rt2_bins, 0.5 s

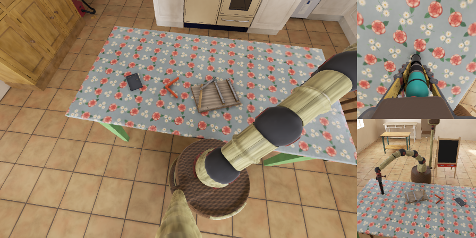R 264 -724 903, -1 -1 -100, -100 9 1, 34. Base. Camera 31 163 1624, 38 -12 -91, -31 -95 0

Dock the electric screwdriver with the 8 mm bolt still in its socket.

0 128 128 124 128 128 128 255 128 128 128
